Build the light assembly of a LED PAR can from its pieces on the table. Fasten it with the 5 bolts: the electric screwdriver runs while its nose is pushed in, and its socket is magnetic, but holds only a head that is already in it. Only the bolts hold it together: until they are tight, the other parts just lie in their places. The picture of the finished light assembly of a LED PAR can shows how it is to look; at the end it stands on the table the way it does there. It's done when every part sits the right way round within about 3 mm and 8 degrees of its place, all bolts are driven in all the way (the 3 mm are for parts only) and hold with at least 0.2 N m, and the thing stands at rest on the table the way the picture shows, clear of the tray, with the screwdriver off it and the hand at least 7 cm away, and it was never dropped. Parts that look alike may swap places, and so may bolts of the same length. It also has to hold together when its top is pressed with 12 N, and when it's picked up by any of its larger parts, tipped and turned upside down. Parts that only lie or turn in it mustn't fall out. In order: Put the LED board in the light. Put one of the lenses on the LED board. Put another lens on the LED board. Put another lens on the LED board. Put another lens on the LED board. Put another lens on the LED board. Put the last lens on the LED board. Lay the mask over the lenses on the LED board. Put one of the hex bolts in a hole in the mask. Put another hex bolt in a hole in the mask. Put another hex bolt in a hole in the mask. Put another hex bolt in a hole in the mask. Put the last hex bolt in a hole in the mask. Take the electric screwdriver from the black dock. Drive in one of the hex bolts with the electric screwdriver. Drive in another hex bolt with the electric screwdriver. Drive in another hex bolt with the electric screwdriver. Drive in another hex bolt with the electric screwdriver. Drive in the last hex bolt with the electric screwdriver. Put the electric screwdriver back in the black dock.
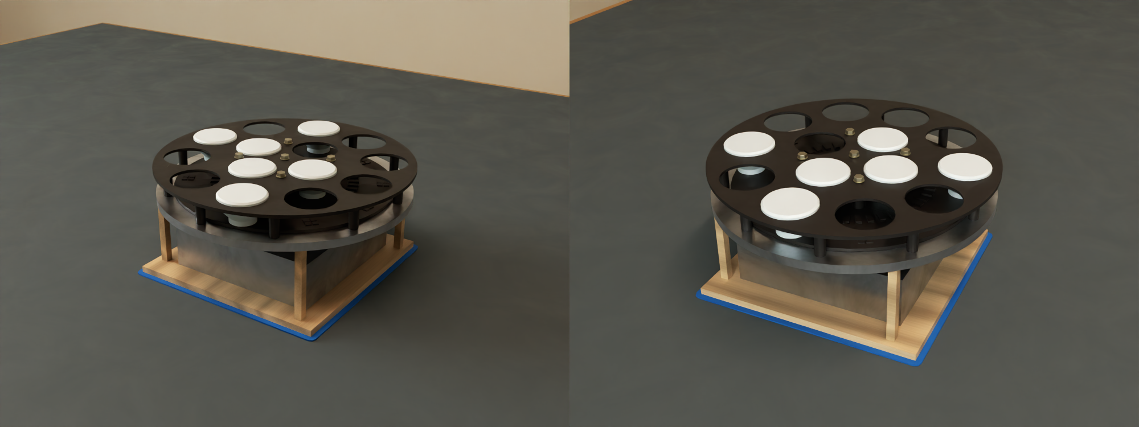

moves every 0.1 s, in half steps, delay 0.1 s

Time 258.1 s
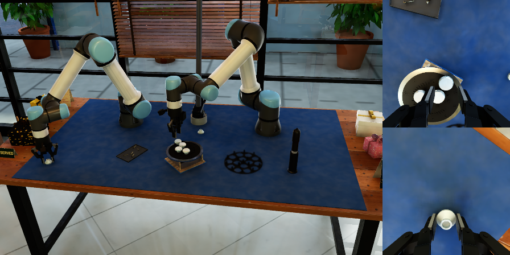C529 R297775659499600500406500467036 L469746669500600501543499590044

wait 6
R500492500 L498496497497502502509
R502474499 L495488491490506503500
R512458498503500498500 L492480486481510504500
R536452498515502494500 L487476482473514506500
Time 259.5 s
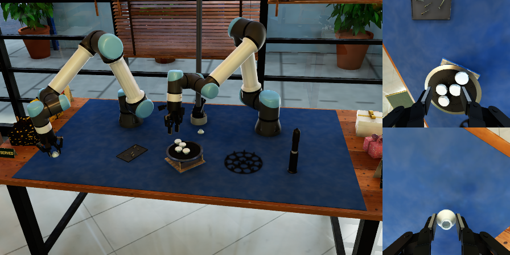C529 R311762657507598517405512471036 L465738663490596475555526579053

R596474483537506484500 L487468477468518509500
R594474484536506482500 L486468476468516509500
R592474485534506483500 L484470477468516509500
R594474484534506483500 L484470479468516509500
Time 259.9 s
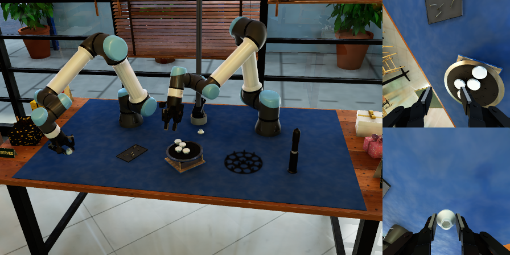C529 R332757654518589541406528480036 L462731658480587456562546563053

R599472483536504482500 L485470478468518509500
R599472483536506482500 L485470478468518509500
R597472484537506484500 L485472478468516509500
R592474485537506484500 L486472480468516509500
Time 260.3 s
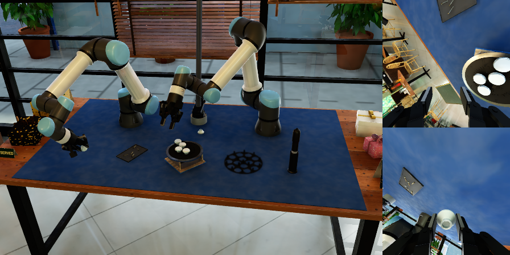C529 R353750650529574561410542492036 L458724653468573440566563541053

R591474483536506482500 L484470479468518509500
R590474484536506482500 L482466476468518509500
R590472481536506482500 L483470473471516510500
R588472478537508484500 L482476476471516510500
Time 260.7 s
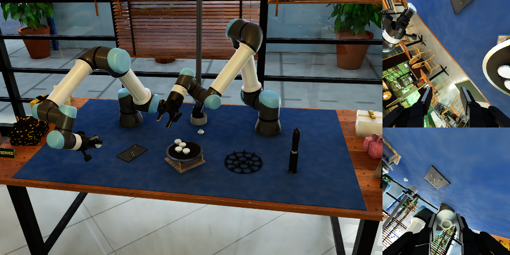C529 R375743646539550577416553509036 L454717647454554430565575514053

R587472476537508484500 L483488478474514508500
R589470479536506482500 L485500481
R592468480537506484500 L487504485495502503500
R594470484537508484500
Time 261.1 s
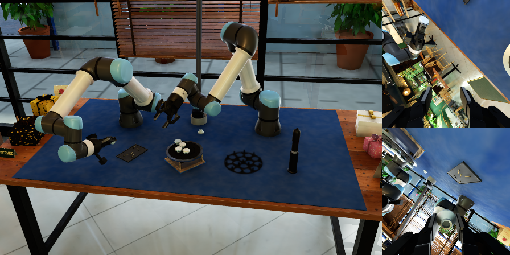C529 R394736642547524585422557526036 L451715643448544427563578502053

R595472485537508484500 L499502498
R595474485537508484500
R593476486537506484500
R593474482537506484500
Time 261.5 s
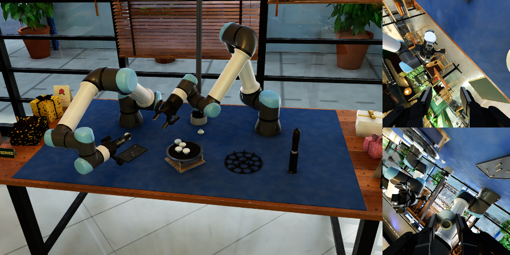C529 R415730639551497586430556544036 L451715643447544427563578501053

R594472479537508484500
R594472479537508484500
R590474481535506485500
R579476485532506487500
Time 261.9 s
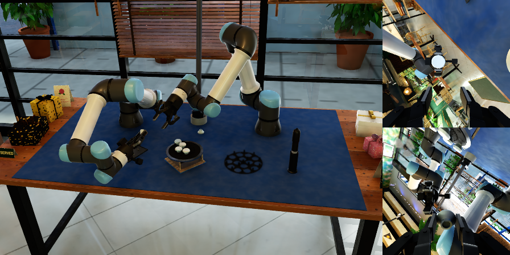C529 R435723635553470580438550560036 L451715643447544427563578501053

R562480492524506489500
R540486502515504494500
R523492508508502498500
hold
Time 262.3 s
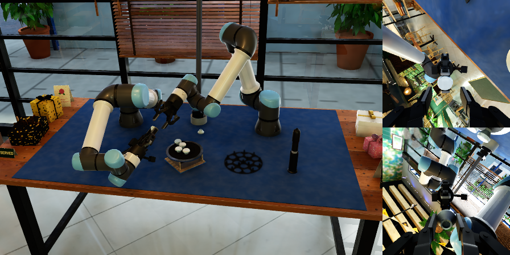C529 R445720635553458574442546567036 L451715643447544427563578501053

hold
R500500500
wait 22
L496502493
L489506485498500501500
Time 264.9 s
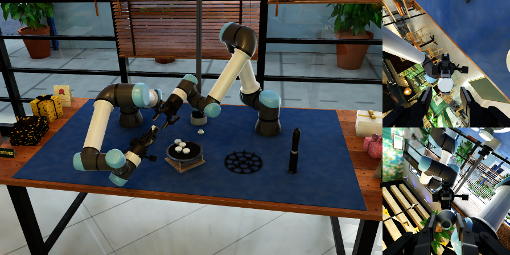C529 R445720635553458574442545567036 L451715643447543427563578501053

L485510481
L486510480498502501500
L488508484
L490508487
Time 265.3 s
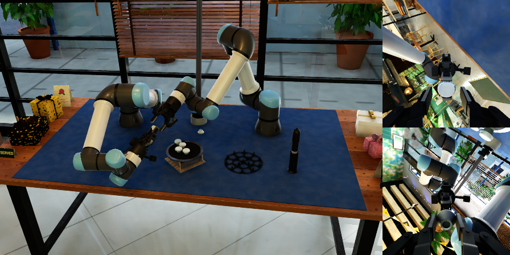C529 R445720635553458574442545567036 L448717639447543427562578500053

L493504492
L498502497498500501467
hold
L500500500
